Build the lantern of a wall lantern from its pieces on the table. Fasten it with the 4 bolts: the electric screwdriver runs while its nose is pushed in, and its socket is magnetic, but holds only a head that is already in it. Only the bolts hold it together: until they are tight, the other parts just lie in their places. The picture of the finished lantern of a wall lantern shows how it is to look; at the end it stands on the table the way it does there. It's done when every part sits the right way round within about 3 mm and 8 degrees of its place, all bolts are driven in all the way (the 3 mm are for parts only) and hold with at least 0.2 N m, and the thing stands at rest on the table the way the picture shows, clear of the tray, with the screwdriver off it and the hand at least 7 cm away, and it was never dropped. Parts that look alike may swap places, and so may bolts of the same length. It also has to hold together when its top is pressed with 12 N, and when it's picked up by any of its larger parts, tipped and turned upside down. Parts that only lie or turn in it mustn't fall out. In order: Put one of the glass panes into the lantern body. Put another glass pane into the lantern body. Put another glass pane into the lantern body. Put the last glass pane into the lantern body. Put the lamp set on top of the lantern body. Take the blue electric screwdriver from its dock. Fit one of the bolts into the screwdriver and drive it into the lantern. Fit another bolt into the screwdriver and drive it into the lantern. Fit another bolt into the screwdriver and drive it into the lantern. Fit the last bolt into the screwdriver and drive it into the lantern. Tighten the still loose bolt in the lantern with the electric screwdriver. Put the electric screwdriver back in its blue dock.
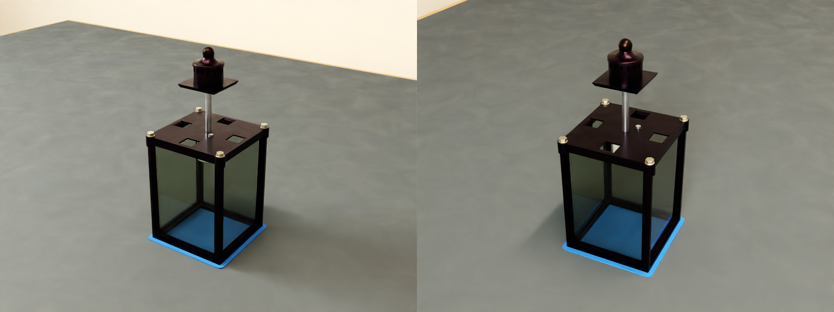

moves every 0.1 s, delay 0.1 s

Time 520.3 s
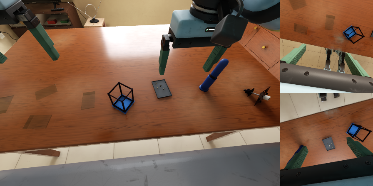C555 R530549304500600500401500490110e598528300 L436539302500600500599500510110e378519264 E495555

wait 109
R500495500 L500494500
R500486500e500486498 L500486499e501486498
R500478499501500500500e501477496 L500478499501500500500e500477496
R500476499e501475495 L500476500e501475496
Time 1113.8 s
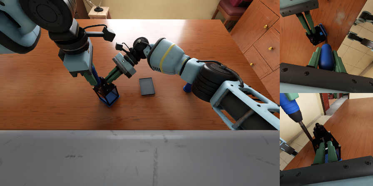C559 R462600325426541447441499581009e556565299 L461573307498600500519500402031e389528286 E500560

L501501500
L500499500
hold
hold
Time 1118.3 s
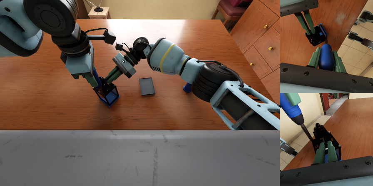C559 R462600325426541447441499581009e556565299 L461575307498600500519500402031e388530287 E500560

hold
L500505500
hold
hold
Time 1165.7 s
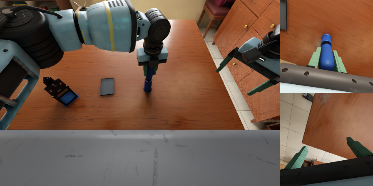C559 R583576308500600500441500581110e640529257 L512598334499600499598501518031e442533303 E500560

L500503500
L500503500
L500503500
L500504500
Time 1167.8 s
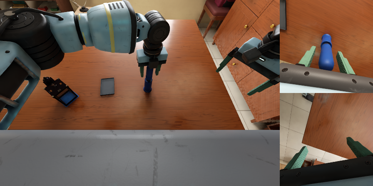C559 R583576308500600500441500581110e640529257 L512598334499600499598501518059e442534303 E500560

L499470499500500500516
L499466500
L499466500500500500515
L499467500e501480498
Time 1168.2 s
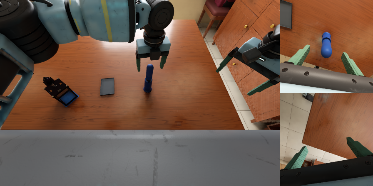C559 R583576308500600500441500581110e640529257 L512586334500600499598500518090e441528303 E500560

L499470500500500500507
L500477500
L500486500
L500493501
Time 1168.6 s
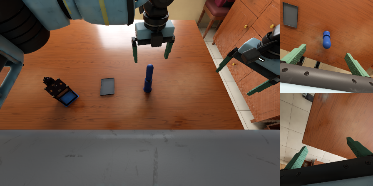C559 R583576308500600500441500581110e640530257 L511574334500600499598500518110e441521302 E500560

hold
hold
hold
hold
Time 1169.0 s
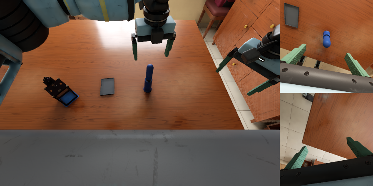C559 R583576308500600500441500581110e640529257 L511572334500600499598500518110e441521302 E500560

hold
hold
hold
hold
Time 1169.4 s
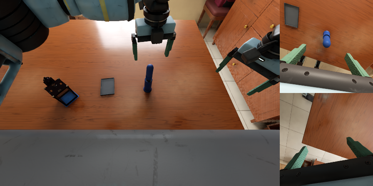C559 R583576308500600500441500581110e640529257 L511572334500600499598500518110e441521302 E500560

hold
hold
hold
hold
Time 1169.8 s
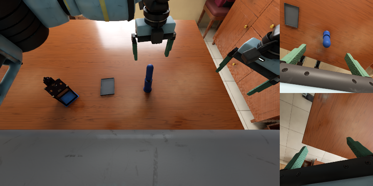C559 R583576308500600500441500581110e640529257 L511572334500600499598500518110e441521302 E500560

done
